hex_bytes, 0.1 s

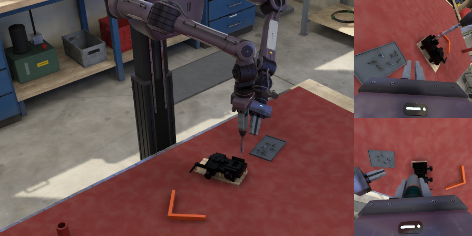R 188 1028 1483, 0 100 1, -44 1 -90, 34. L 249 1176 1627, -24 64 -73, -83 -52 -19, 9. Base. Camera 1263, -3 56 83, 100 5 0

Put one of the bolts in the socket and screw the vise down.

83686984A7F080679FFFF82A7C78068DA75766EE95800800800
